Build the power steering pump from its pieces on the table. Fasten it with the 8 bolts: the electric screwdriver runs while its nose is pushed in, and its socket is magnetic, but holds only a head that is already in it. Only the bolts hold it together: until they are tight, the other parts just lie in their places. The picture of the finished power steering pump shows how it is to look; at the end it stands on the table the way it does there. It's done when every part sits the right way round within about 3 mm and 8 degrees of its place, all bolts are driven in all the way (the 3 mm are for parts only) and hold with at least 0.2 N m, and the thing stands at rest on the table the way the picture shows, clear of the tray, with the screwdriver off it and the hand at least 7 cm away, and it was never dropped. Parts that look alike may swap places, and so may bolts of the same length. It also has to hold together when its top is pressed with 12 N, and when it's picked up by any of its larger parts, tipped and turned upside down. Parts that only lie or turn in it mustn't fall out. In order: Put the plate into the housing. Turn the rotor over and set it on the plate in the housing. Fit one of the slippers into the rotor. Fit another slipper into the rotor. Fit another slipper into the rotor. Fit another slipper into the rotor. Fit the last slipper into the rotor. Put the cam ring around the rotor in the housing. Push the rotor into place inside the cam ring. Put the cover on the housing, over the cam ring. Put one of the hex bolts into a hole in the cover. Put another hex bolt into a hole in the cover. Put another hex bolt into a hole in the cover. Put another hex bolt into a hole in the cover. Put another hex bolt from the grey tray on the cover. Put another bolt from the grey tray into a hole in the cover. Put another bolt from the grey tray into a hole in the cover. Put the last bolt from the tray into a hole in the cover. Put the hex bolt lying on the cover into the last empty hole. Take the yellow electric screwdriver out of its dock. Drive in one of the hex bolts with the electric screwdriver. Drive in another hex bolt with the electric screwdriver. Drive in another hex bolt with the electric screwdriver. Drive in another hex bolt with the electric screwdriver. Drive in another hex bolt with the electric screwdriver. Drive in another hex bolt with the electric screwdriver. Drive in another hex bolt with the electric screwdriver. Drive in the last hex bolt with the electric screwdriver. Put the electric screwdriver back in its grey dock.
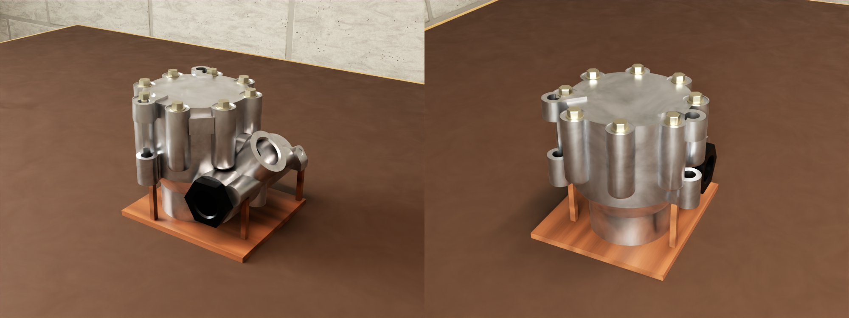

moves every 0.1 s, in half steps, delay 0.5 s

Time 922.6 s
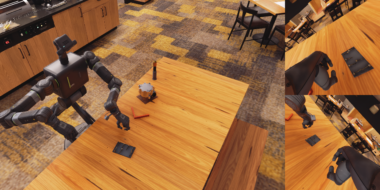C542 R385767454500600500598500479008t518531606i518564608m507544574r490540566l479539560e288742471 L456816500490599492406493533005t518467607i518439608m506456574r490460566l479461559e437776591

L496524500e492498492
L498508502
hold
hold
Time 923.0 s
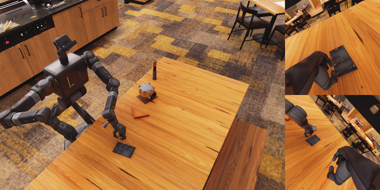C542 R384767454500600500598499479008t518531606i518564608m507544574r490540566l479539560e288742471 L449830491484598485405489531005t518467607i518439608m506456574r490460566l479461559e433775586

hold
hold
hold
hold
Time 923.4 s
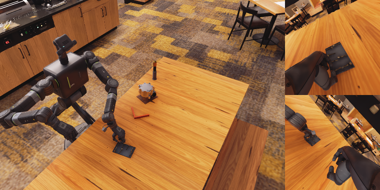C542 R384767454500600500598500479008t518531606i518564608m507544574r490540566l479539560e288742471 L448835490484598485405489531005t518467607i518439608m506456574r490460566l479461559e432774585

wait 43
L500500502
L498510502500498500500
L498520502
L498528502498498500500
L498526502
L498522502
L500514502
hold
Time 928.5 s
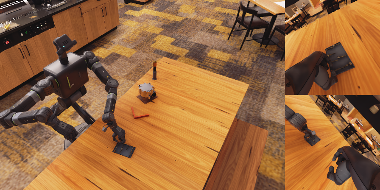C542 R384767454500600500598500479008t518531606i518564608m507544574r490540566l479539560e288742471 L448836490484598485405489530005t518467607i518439608m506456574r490460566l479461559e431775585

Lt499496500i500503500
L500502502t500495500i501505500
L500504502
L500506502t500498500i501505500
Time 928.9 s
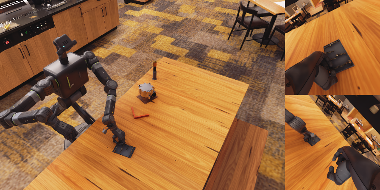C542 R384767454500600500598500479008t518531606i518564608m507544574r490540566l479539560e288742471 L448842490484597484405489530005t518467607i518439608m506456574r490460566l479461559e430777584

Li500505500
L502506502i500505500
Lt500502501i500501500
Lt500500499i500502498m500500499r500500499l500500499
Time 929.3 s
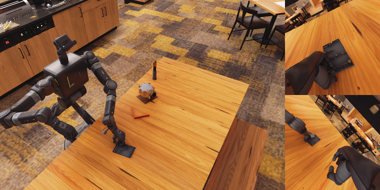C542 R384767454500600500598500479008t518531606i518564608m507544574r490540566l479539560e288742471 L448842490484597484405489530000t518464606i519442608m506456574r490460566l479461559e429777584

Lt500498499m500500497r500500497l500500497
Lt500496499i500503499
Lm500500497r500500497l501500497
Lm500500497r500500497
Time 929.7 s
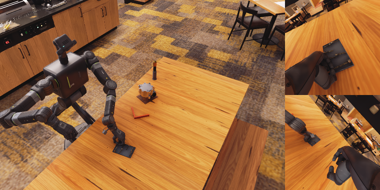C542 R384767454500600500598499479008t518531606i518564608m507544574r490540566l479539560e288742471 L448842490484597484405489530000t518463606i519447608m506456574r490460566l479461559e429778584

Lm500500497l500499498
Lm500500497r499499498
Lm500500497r499499498l500499499
Ll500499499
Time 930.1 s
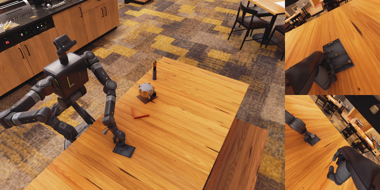C542 R384767454500600500598500479008t518531606i518564608m507544574r490540566l479539560e288742471 L448843490484597484405489530000t518463605i519447607m506456571r491460563l479461557e429778584

Lr500499498l500499499
Lr500499499
hold
hold
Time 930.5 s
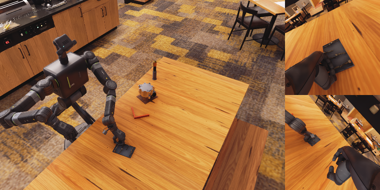C542 R384767454500600500598500479008t518531606i518564608m507544574r490540566l479539560e288742471 L448843490484597484405489530000t518463605i519447607m506456567r490459560l479460554e429778584

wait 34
L498500504
L498498502
L498492502
L498482504m500499499l500500499
L498472504t501496498i501504498m500499498r500499499
L500464502t501495498r500499498l500499499
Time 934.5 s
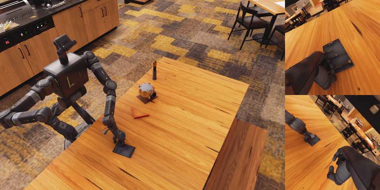C542 R384767454500600500598500479008t518531606i518564608m507544574r490540566l479539560e288742471 L448843490484597484405489530000t518463605i519447608m506456566r490458559l478459553e429778584

L500454502m500500498l500499499
L500446504e518474501
L503440514502500498500r500500499e530460505
L513438527506500496500l501500499
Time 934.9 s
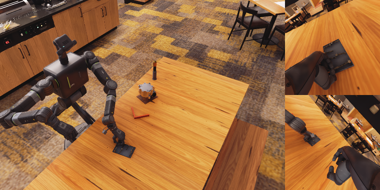C542 R384767454500600500598500479008t518531606i518564608m507544574r490540566l479539560e288742471 L448840490484597484405489530000t518463606i519447608m506455565r490458558l478459553e430777585

L520430539508502496500e543454522
L522420547508504496500
L524410551510504496500
L526406553510504494500
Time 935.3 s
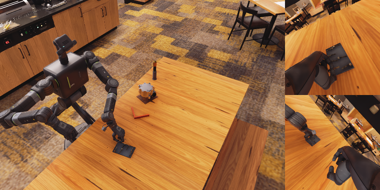C542 R384767454500600500598500479008t518531606i518564608m507544574r490540566l479539560e288742471 L448831490484598484405490530000t518462606i519447608m506455563r490457557l478458552e434772586

L528404553512504495500e537446530
L527406555510504494500
L529406555512504495500
L529408559512504495500
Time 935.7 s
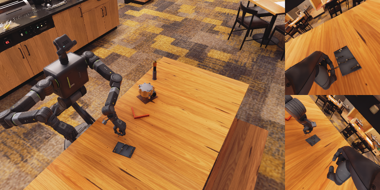C542 R384767454500600500598500479008t518531606i518564608m507544574r490540566l479539560e288742471 L452816499487599490405491531000t518462606i519447608m506455563r490457556l478458551e443764592

L535420568514504493500
L538438578514506491500e526456549
L544462586516506491500
L550478594518506491500t500495497
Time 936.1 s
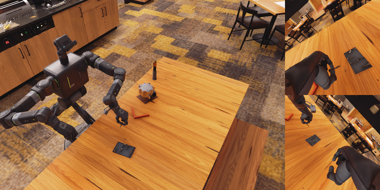C542 R384767454500600500598500479008t518531606i518564608m507544574r490540566l479539560e288743471 L458798509491600497406493532000t518462606i519447608m506455563r490457556l478458551e450754599

L549496600520506491500
L547496600521506489500e525488571
Re500502500 L545496600521506489500
L547496600519506489500
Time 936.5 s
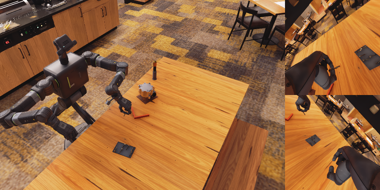C542 R384767454501600500598499479008t518531606i518564608m507544574r490540566l479539560e288742471 L466785524498600507406495535000t518462606i519447608m506455563r490457556l478458551e456745609

L550494598519506489500
L550502598519506489500
L550500596521506489500
L550500596521506489500t501495497
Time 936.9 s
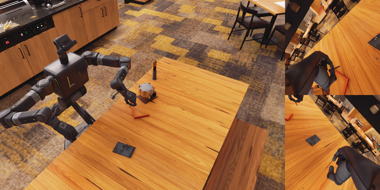C542 R384767454500600500598500479008t518531606i518564608m507544574r490540566l479539560e288743471 L476785544505598521408497538000t518462606i519447608m506455563r490457556l478458551e461744623

L550500596519506489500e499490572
L548500594519506489500
L548500596519508489500
L548500598521508489500
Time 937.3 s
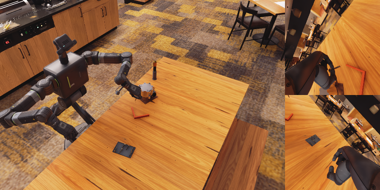C542 R384767454500600500598500479008t518531606i518564608m507544574r490540566l479539560e288742471 L486785563514594532409499542000t517462606i519447608m506455563r490457556l478458551e462742638

L547506600519506489500
L548512596519506489500
L548522596518506491500
L548530596518506491500
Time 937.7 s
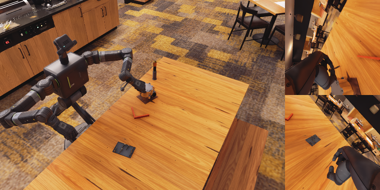C542 R384767454500600500598500479008t518531606i518564608m507544574r490540566l479539560e288743471 L496785582522587543411500546000t518462606i519447608m506455563r490457556l478458551e462741652

L546534592519506489500
L544536588519506489500
L540536580517506489500
L535538574512504491500
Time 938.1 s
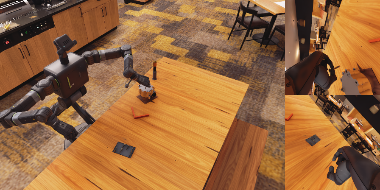C542 R384767454500600500598499479008t518531606i518564608m507544574r490540566l479539560e288742471 L506787601530579553413500550000t518462606i519447608m506455563r490457556l478458551e458743667

L524540551508504494500e487506525
Re500496500 L513542527i500504499
L504530508
hold
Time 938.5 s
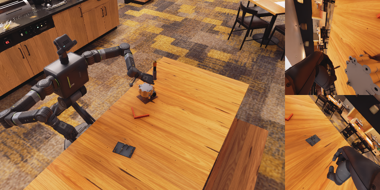C542 R384767454500600500598500479008t518531606i518564608m507544574r490540566l479539560e288742471 L515794619538570561415499553000t518462606i519447608m506455563r490457556l478458551e454746678

Li501504498
hold
L500498500
hold
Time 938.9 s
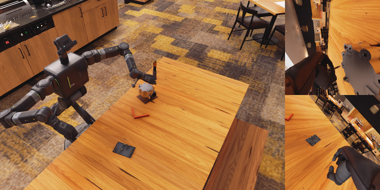C542 R385766454501600499598499479008t518531606i518564608m507544574r490540566l479539560e288742471 L518801626540567563416499555000t518462606i519447609m506455563r490457556l478458551e452746681

hold
hold
hold
hold
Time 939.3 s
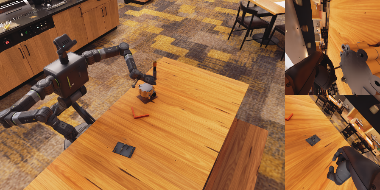C542 R384767454500600500598500479008t518531606i518564608m507544574r490540566l479539560e288742471 L518802626540567563416499555000t518462606i519447609m506455563r490457556l478458551e452747681

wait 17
Li501504497
hold
hold
hold
Li500504498
hold
hold
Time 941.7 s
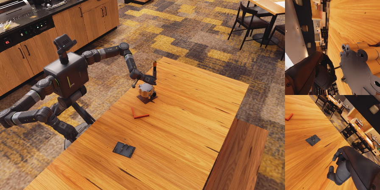C542 R384767454500600499598500479008t518531606i518564608m507544574r490540566l479539560e288742471 L518802626540567563416499555000t518462606i520447609m506455563r490457556l478458551e452747681

hold
hold
hold
hold
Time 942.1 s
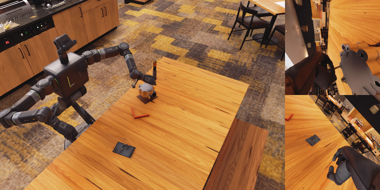C542 R384767454500600499598500479008t518531606i518564608m507544574r490540566l479539560e288742471 L518802626540567563416499555000t518462606i519447608m506455563r490457556l478458551e452747681

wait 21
L498498500496500498500
L498498502488502491500t501496498
L498500502486502491500
L498504504490502494500
L500504502
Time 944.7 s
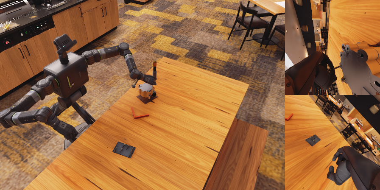C542 R384767454500600499598500479008t518531606i518564608m507544574r490540566l479539560e288742471 L518802626540567563416499555000t518462606i519447608m506455563r490457556l478458551e452747681

L500504502
L502502502
L500502502
L500502504
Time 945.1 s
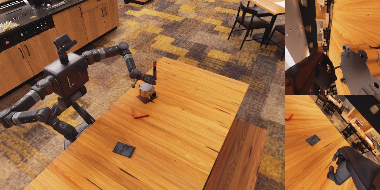C542 R384767454500600499598500479008t518531606i518564608m507544574r490540566l479539560e288742471 L518802626544569557417507555000t518462606i519447608m506455563r490457556l478458551e450747683

L502502504
hold
hold
hold
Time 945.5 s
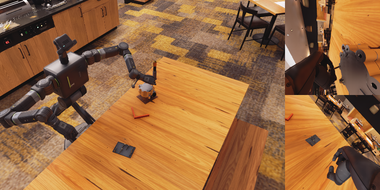C542 R384767454500600500598500479008t518531606i518564608m507544574r490540566l479539560e288742471 L518803626545569557417507556000t518462606i519447608m506455563r490457556l478458551e450748683

hold
hold
hold
hold
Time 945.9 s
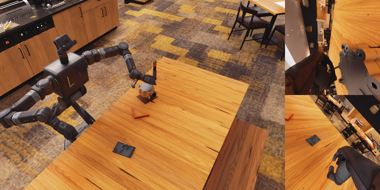C542 R384767454500600499598500479008t518531606i518564608m507544574r490540566l479539560e288742471 L518804626545569557417507556000t518462606i519447608m506455563r490457556l478458551e450748684

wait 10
Lt500496498
L500498502502500498500
L498498498508500494500
L496498496516500491500
L494500492525500485500
L494500492529500481500
L492502490531500479500
L492500492531500479500
L492502492529498481500
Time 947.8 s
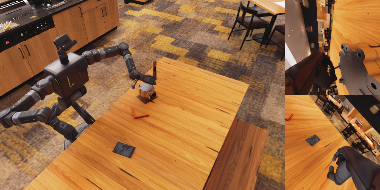C542 R384767454500600499598500479008t518531606i518564608m507544574r490540566l479539560e288742471 L518803626547564560417507556000t518462606i519447608m506455563r490457556l478458551e451748682

L494502492525500483500
L496506494519500489500
L496506498512500493500
L498508500
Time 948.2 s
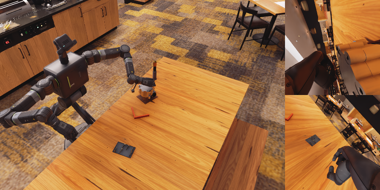C542 R384767454500600499598500479008t518531606i518564608m507544574r490540566l479539560e288742471 L517803625554545572418506557000t518462606i519447608m506455563r490457556l478458551e454751675

L500508500
L500506500
L500504500
L498502502
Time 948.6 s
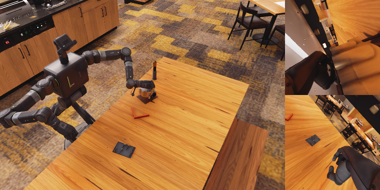C542 R384767454500600500598500479008t518531606i518564608m507544574r490540566l479539560e288742471 L517804624557530577419506558000t518462606i519447608m506455563r490457556l478458551e456754670

hold
hold
hold
hold
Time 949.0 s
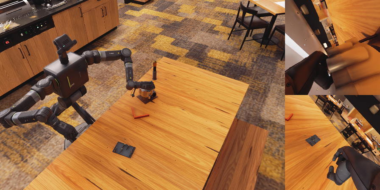C542 R384767454500600500598500479008t518531606i518564608m507544574r490540566l479539560e288742471 L517805623557529577419506558000t518462606i519447608m506455563r490457556l478458551e456754669

hold
hold
hold
hold
hold
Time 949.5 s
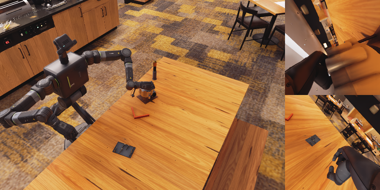C542 R384767454500600500598500479008t518531606i518564608m507544574r490540566l479539560e288742471 L517805624557529577419506558000t518462606i519447608m506455563r490457556l478458551e456755669

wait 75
Lt500497498i500503498
Lt500499500i500501500
Lt500501500i500499500
Lt500502500i500498500
Lt500503500i500497500
Lt500503500i500497500
Lt500506501i499492500m500501502r500501502l500501501
Lm500501506l500502504
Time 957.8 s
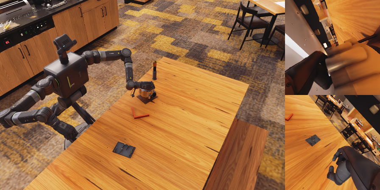C542 R384767454500600500598500479008t518531606i518564608m507544574r490540566l479539560e288742471 L517805623557529577419506558000t518463606i519447609m506455563r490457556l478458551e456755669

Lt500502500m500502507r500502506l500501503
Lm500500506r500501504l501501505
Li500500499m500500505l500500503
Lr500500502l500500503
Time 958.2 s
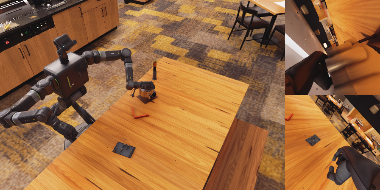C542 R384767454500600500598500479008t518531606i518564608m507544574r490540566l479539560e288742471 L517805623557529577419506558001t517466606i519444608m506455563r490457556l478458551e456755669

L500498500r500500502l500500502
L498494498m500499501r500500502
L494490494r500500502l500500501
L491480488r500500502
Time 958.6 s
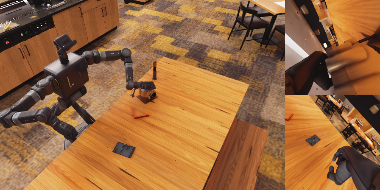C542 R384767454500600500598500479008t518531606i518564608m507544574r490540566l479539560e288742471 L517805623557529577419506558007t517469606i518437608m506457571r490459562l479460556e456755669

L489472483
L489464481l501501501
L487464477t500499500
L482474463494498504500t500498499i500502499l501500500e511488476
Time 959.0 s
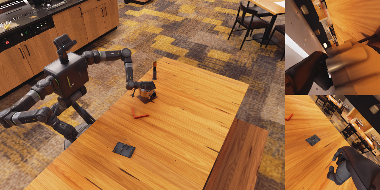C542 R384767454500600500598500479008t518531606i518564608m507544574r490540566l479539560e288742471 L516805623557529577419506558007t517469606i518438608m506457574r490459564l478460558e456754669

L474488447486498509500t501495498i501504498m500500497r500500497l500500497
L469494427479498515500l500500497
L466494414475498517500t500497499i500503499m500500497r500500497
L462494406473498517500t499503502i499498502m500500502r500500502l500500502e513502437
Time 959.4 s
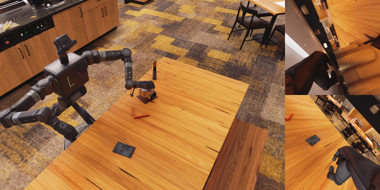C542 R384767454500600500598500479008t518531606i518564608m507544574r490540566l479539560e288742471 L514799620557529577419506558007t517469606i518438608m506456574r490459566l479461559e457753668

L458496404471498519500m500500502r500500502l500500502
L456494402471498519500m500500502r500500502
L456496402471498519500m500500502r500500502l500500501
L459494400473500517500e503506430
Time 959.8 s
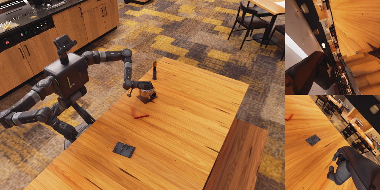C542 R384767454500600499598500479008t518531606i518564608m507544574r490540566l479539560e288743471 L509797608554540574418506557001t518464604i519441606m506456571r490459563l479461557e460753659

L461492400471500519500
L459492400471498519500
L456494402471498519500
L456498404471498519500e491510434
